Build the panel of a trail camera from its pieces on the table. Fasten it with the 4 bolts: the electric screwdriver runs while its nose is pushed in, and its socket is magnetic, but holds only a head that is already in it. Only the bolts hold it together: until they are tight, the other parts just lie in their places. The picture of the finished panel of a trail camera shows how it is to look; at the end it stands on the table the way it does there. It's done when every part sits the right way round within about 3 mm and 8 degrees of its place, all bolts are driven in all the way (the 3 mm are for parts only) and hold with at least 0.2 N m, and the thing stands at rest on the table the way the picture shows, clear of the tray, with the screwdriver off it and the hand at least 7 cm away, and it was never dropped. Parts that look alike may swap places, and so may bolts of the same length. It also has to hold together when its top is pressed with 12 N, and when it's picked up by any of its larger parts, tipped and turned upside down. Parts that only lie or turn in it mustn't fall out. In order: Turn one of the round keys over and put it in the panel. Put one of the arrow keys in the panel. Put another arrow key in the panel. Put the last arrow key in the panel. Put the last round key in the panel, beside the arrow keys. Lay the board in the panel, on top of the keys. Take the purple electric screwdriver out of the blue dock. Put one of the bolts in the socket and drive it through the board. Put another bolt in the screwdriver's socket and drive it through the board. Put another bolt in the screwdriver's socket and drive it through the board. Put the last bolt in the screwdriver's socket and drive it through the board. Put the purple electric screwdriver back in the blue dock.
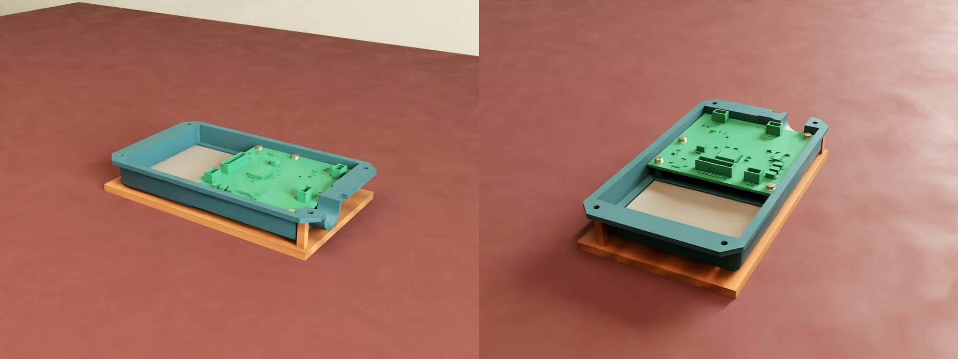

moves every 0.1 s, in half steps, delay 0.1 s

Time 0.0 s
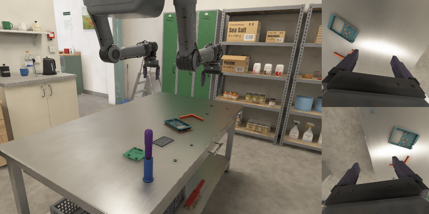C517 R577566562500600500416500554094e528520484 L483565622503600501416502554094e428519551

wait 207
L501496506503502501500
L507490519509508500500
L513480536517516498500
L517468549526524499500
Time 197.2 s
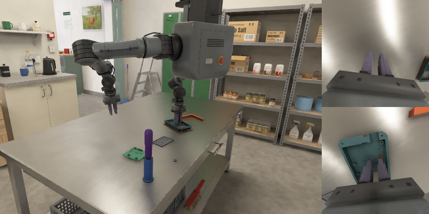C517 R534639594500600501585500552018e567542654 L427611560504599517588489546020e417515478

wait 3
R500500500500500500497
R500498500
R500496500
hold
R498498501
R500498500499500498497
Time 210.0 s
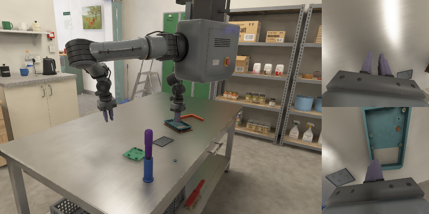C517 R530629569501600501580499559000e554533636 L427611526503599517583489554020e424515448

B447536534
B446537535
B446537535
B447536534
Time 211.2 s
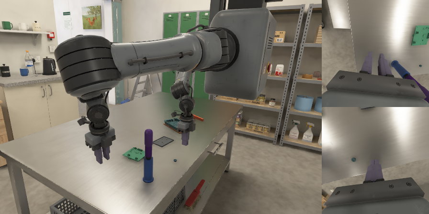C517 R534629493501600501563499578000e539533561 L445611425498599517567489573020e463515345

hold
hold
hold
hold
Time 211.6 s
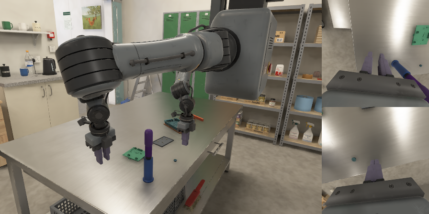C517 R533629493500600501562499578000e539533560 L445611424498599517567488574020e465515344

hold
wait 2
R500500500
hold
hold
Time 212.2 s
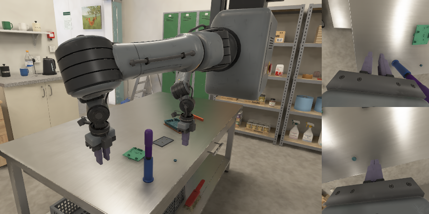C517 R534629492501600501562499578000e539533560 L445611424498599517566489574020e465515344

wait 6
R498500496500500500528
R494502487500498500500
R485506474500496500500
R475510459500494500500
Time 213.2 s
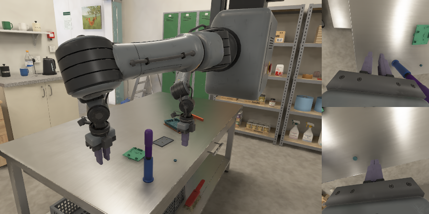C517 R533630490500600501561499579000e538533559 L445611424498599517566489574020e465515344

R468512447500492500500
R466512443500490500500e453498440
R469510450500492500500e452484443
R476508465500494500500
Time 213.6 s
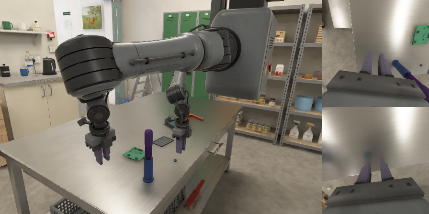C517 R526632479501600501556499583028e530535548 L445611424498599517566489574020e465514344

R488506479
R496502491
hold
hold
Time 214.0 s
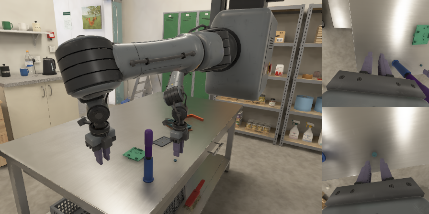C517 R523633475501600501555499584028e525534542 L445611424498599517566489574020e465515344

hold
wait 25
R496506502
R489514505
R485524510
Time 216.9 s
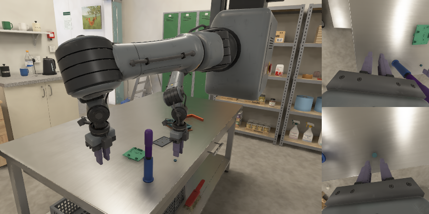C517 R523634475501600501555499584028e526534542 L445611424498599517566489574020e465515344

R481532511
R483534511
R486532509
R492522506
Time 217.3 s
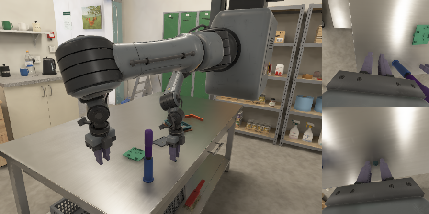C517 R519641478501600501555499584028e527537542 L445611424498599517566489574020e465515344

R496510502
R500504500
hold
R500500500
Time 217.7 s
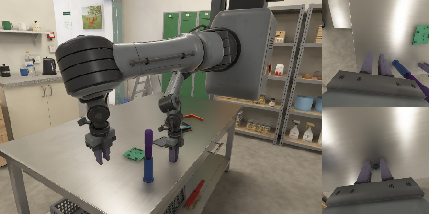C517 R518644478501600501555499584028e527539542 L445611424498599517566489574020e465515344

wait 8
R500502500
R500504500
hold
R502502499
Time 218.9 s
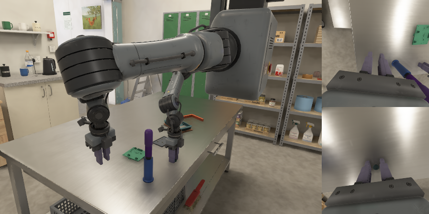C517 R518644478501600501555499584028e528539542 L445611424498599517566489574020e465515344

R502504499
hold
R500500500
hold
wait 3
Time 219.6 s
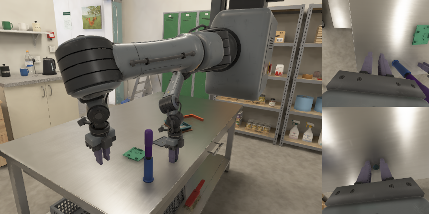C517 R518644478501600501555499584028e528539542 L445611424498599517566489574020e465515344

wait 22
R500496500
R500492500500498500497
hold
hold
R500500500
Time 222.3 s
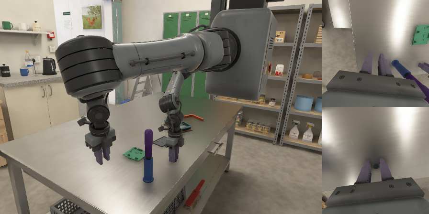C517 R518643478501600501554499584028e527538542 L445611424498599517566489574020e465515344

R500500500500500500497
hold
R500500500500500500497
hold
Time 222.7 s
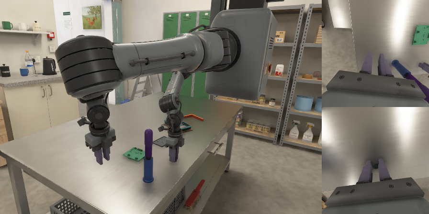C517 R518643478501600501554499584022e527538542 L445611424498599517566489574020e465515344

R500500500500502500497
hold
R500500500500500500497
hold
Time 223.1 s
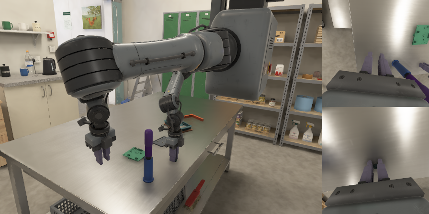C517 R518643478501600501554499584016e527538542 L445611424498599517566489574020e465515344

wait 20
R500492500
R500484500
R499470503
R501458506500498500500
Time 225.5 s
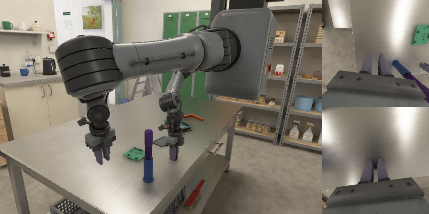C517 R518641478501600501554499584016e527538542 L445611424498599517566489574020e465515344

R502454519500494500500
R505456533500490500500
R507470556500486500500
R509484573500480500500
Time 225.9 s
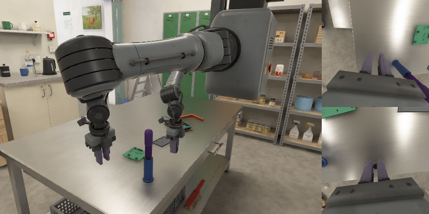C517 R519632482500600501551499586016e528531548 L445611424498599517566489574020e465515344

R512494588500476500500
R513500596500474500500
R514500598500472500500e561466566
R515500599500472500500
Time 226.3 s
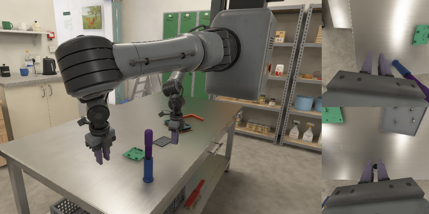C517 R521630501500600501535499594016e539524563 L445611424498599517566489574020e465515344

R514500598500474500500
R514500598500474500500
R512500599500474500500
R512502599500472500500e576486538
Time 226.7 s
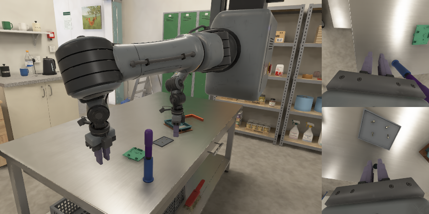C517 R524630523500600501515499599016e554518575 L445611424498599517566488574020e465515343

R512502599500472500500
R512500599500472500500e575494526
R510500599500472500500e574502520
R513502600502474499500
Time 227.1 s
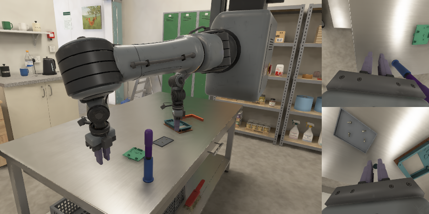C517 R527630546500600500493500600016e571515583 L445611424498599517566488574020e465515343

R512502599500474500500
R510498599500472500500e554502510
R513498600500472500500
R517502599500472500500
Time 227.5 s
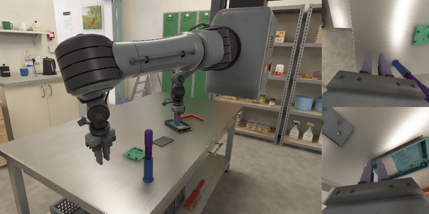C517 R529630568500600500473500596016e583514585 L445612424498599517566489574020e465514344

R513502596503474501500
R511506590503476501500
R510512575500482500500e506510499
R507516561500486500500
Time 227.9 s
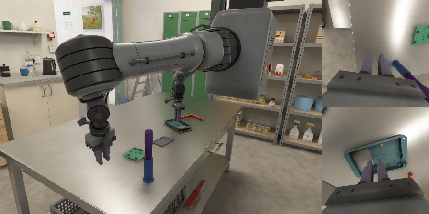C517 R532630590500600501454500589016e589514586 L445611424498599517566489574020e465515344

R507516541500492500500
R502514523
R500508509
hold
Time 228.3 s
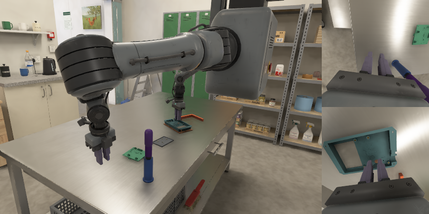C517 R534634600500600500449500586016e588516586 L445611424498599517566489574020e465514344

R500500500
hold
R500500500500498500500
R500500500
hold
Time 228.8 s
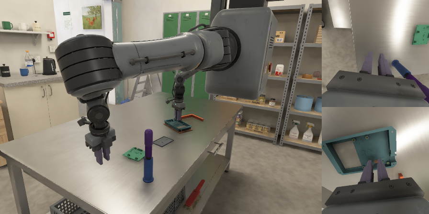C517 R534634600500600500448500585016e588516586 L445611424498599517566489574020e465514344

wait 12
R500502500
R501506502501500502500
R501510502
R500510500
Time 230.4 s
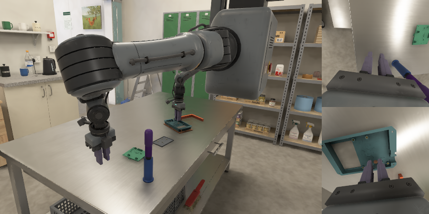C517 R534635600500600500448500585016e588517586 L445611424498599517566489574020e465514344

R499510498498500501500
R500510500
R500510500
R500508500
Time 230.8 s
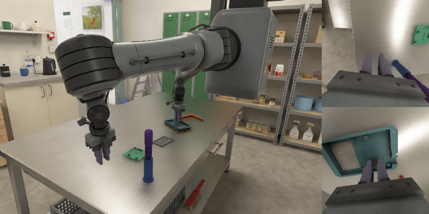C517 R534637600499600500448500585016e588518586 L445611424498599517566489574020e465514344

R500508500
R500510500
R500508500
R500504500
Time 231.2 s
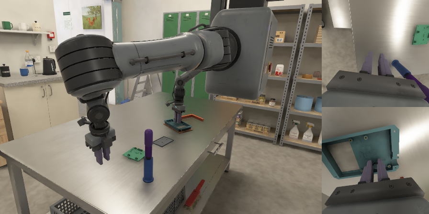C517 R534639600499600500448500585016e587519585 L445611424498599517566489574020e465514344

R500502500
R500502500
R500502500
R498502501
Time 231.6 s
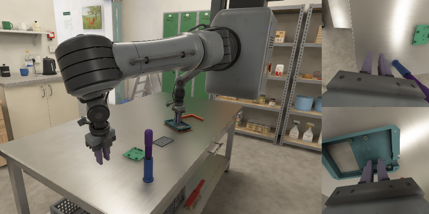C517 R534640600499600500448500585016e586519585 L445611424498599517566489574020e465514344

R498502501
R500502500
R500502500
R500502500
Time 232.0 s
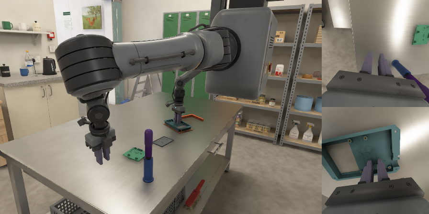C517 R534641600499600500448500585016e586520585 L445611424498599517566489574020e465514344

R500504500
hold
R500500500
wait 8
R500500500500500500504
hold
hold
R500498500
